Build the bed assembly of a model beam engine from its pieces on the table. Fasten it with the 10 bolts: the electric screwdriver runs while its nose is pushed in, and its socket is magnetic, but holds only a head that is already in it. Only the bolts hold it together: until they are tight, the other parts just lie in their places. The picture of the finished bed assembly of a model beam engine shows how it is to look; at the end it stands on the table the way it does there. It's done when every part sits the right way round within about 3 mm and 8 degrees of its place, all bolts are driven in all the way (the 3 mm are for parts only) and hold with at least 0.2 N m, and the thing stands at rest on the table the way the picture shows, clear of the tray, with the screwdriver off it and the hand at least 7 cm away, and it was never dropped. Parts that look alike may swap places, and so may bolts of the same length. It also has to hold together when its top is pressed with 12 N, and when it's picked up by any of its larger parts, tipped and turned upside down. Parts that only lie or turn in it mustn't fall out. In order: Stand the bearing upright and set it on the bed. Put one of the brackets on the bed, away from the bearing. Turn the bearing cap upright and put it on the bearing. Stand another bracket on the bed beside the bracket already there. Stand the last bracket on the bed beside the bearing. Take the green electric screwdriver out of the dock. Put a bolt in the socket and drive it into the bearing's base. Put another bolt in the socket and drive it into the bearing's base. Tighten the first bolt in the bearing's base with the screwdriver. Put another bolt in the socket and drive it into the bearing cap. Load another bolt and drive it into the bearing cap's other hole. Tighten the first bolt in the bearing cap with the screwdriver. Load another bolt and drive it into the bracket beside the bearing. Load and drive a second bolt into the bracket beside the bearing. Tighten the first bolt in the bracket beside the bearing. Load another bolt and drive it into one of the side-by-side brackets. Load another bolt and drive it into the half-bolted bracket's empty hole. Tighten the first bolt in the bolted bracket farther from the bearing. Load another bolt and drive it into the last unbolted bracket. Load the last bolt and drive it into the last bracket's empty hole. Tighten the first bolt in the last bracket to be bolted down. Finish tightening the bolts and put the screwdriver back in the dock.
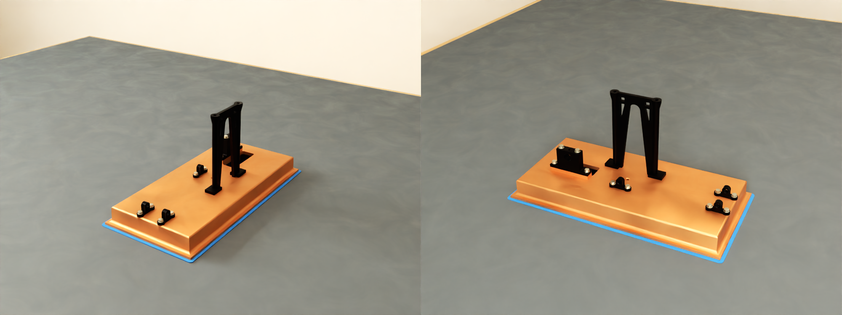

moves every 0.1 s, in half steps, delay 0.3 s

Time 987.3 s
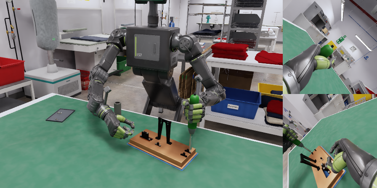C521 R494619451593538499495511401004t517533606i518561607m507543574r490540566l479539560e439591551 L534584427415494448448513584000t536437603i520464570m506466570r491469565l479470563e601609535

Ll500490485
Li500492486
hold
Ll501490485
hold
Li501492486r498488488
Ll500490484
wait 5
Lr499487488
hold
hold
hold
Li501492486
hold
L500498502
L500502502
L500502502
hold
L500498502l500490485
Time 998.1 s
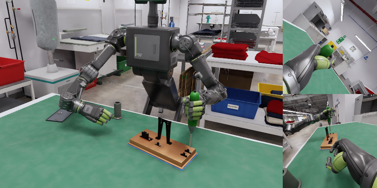C521 R463623487568564535563472428007t517531606i518563607m507543574r490540566l479539560e424589558 L534581427415494448448513584000t535437603i520464570m505466570r491469565l478471563e602607533

R452500540480470507500 Ll501490484
R450500542482470507500
R450502542482470509500 Lm500489488
R452504540480470507500
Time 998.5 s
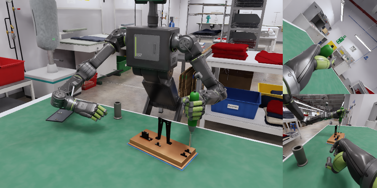C521 R452625495556573539579467449007t517531606i518563607m507543574r490540566l479539560e421585557 L534581427415494448448513584000t535437603i520464570m506465570r491469565l478471563e602607533

R450502540480470507500e479482506
R450500540480472509500
R452500540480472509500 Li502492486
R452502540480470507500 L499494504
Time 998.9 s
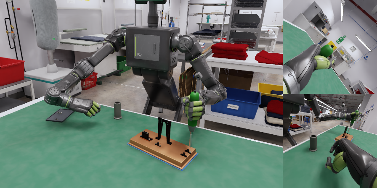C521 R441626504543582539590466473007t517531606i518563607m507543574r490540566l479539560e418582558 L534581427415494448448513584000t535437603i520464570m506466570r491469565l479470563e602607533

R450504538480470507500
R446504537482470507500e475480516 Lr499487488
R445502535482470507500e471470515 Li501492486
R443502532480472507500
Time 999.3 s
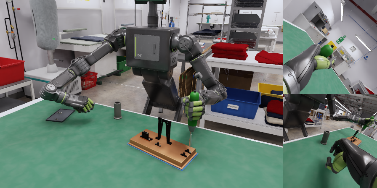C521 R429627512529590533595469499007t517531606i518563607m507543574r490540566l479539560e411580563 L534580427415494448448513584000t536437603i520464570m506466570r491469565l479470563e602607533

R443502532480472507500e474474520
R441504532480470509500
R440502528480470509500e476476520
R442504528482472507500
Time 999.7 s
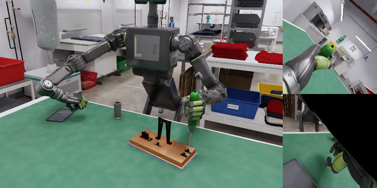C521 R415629520516596524594478527007t517531606i518563607m507543574r490540566l479539560e404574568 L534580427415494448448513584000t536437603i520464570m506466570r491469565l479470563e602607533

R442504528480472507500
R444506526480472507500
R447510525482474507500
R455514522487478506500
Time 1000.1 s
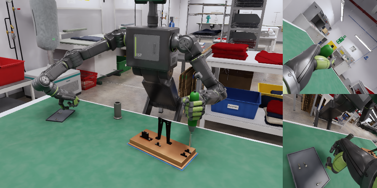C521 R403630525507599513587488547007t517531606i518563607m507543574r490540566l479539560e399571572 L534581427415494448448513584000t536437603i520464570m506466570r491469565l479470563e602607533

R475522514493488503500 Li501492486
R489524506496496501500
R498514502498498502500 Lm499489488l500490485
hold
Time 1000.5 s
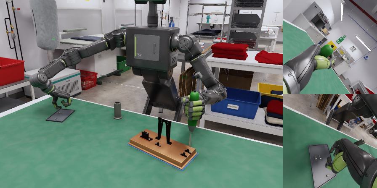C521 R391633530501600500576499565007t517531606i518563607m507543574r490540566l479539560e396570579 L534580427415494448448513584000t536437603i520464570m506466570r491469565l479470563e602607533

hold
hold
hold
hold
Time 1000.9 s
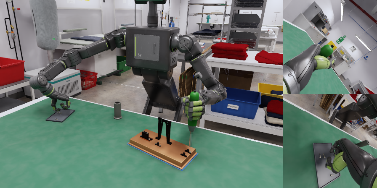C521 R390636530500600499575501566007t517531606i518563607m507543574r490540566l479539560e396570579 L534580427415494448448513584000t536437603i520464570m505466570r491469565l479470563e602607533

Lm500489488
hold
hold
Li500492486
hold
hold
hold
Li501492486
hold
Lr498488488
hold
hold
hold
Ll499491484
hold
hold
hold
Ll500490485
hold
Lm500489488l501490484
hold
Li501492486
hold
Lr499487488
hold
hold
hold
hold
hold
hold
Li502492486
Lm500488489
hold
hold
Li501492486
hold
Lm500489488
hold
hold
hold
Ll500490485
hold
Li501492486
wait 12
Li500492486
hold
hold
Li501492486
hold
R497502506
R490508508
R488516510502502500500
R490520508
R495518505500500500500
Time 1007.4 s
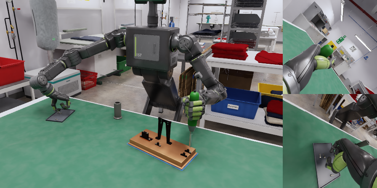C521 R389636530500600499575501566007t517531606i518563607m507543574r490540566l479539560e396571579 L534580427415494448448513584000t535437603i520464570m506466570r491469565l478470563e602607533

R498512502
R500506502
R502502502
Lm499489488
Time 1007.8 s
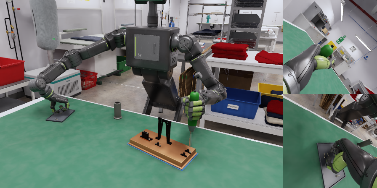C521 R387641532500600500575500566007t517531606i518563607m507543574r490540566l479539560e397572577 L534580427415494448448513584000t535437603i520464570m506466570r491469565l478470563e602607533

hold
Rt500505500i500495500 Lr498487488
hold
hold
Ri500495500
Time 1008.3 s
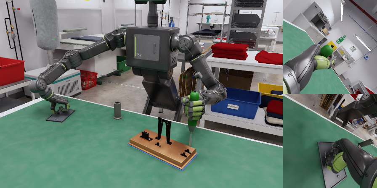C521 R387642532500600500575500566007t517531606i518563607m507543574r490540566l479539560e398573577 L534580427415494448448513584000t535437603i520464570m505466570r491469565l478470563e602607533

Rt500501500i501495500 Lm500489488
Rt500498500
Rt500496500i501495500
Rt500501499i500498499m500500499l500500499
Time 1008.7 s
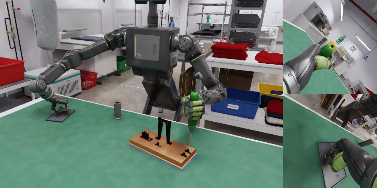C521 R387642532500600500575500566000t517536606i518558608m507543574r490540566l479539560e398573577 L534580427415494448448513584000t535437603i520464570m505466570r491469565l478470563e602607533

Rm500500498r500500498l500500498
R502498498m500500497r500500497l500500497
R505498497m500500497
R505498495t500501500r500501498
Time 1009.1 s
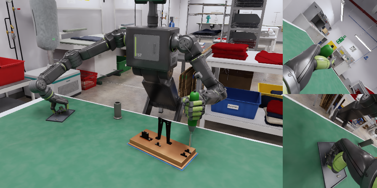C521 R387641532500600500575500566000t517534606i519552608m507543574r490540566l479539559e398573577 L534580427415494448448513584000t535437603i520464570m505466570r491469565l478470563e602607533

R505496497i500499500m500500498l501501499
R507496497t500501500 Ll500490484
hold
Rt500501500 Li502492486
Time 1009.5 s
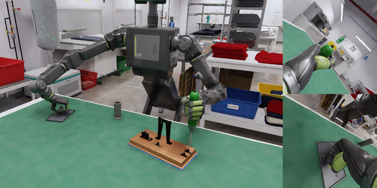C521 R388642530500600500575500566000t518537606i519552607m507543570r490541562l478539557e398573576 L534580427415494448448513584000t535437603i520464570m505466570r491469565l478470563e602607533

hold
Rt500499500i499503501m499500502r500499501l500499501 Lm500489489
Rt500497500i499507501m499499503r500500502l500499502 Li501492486r499487488
Rt500496501i499508501m500500505l500499503
